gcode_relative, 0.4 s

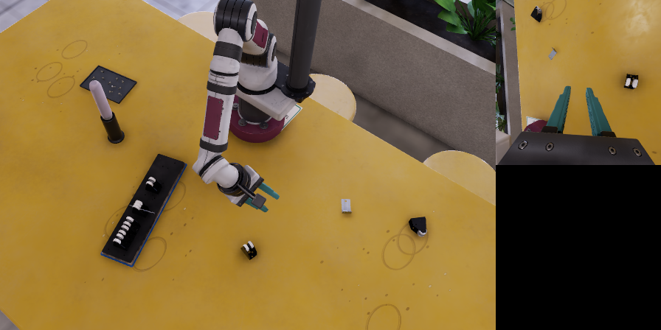R 244 225 878, -40 33 -85, 87 -14 -47, 30. Camera 673 495 1875, -41 -32 -85, -62 79 0

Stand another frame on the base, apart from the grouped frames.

G91 G1 X16.6 Y-4.3 Z-13.0 A-0.1 B-10.3 C21.5 S29.8
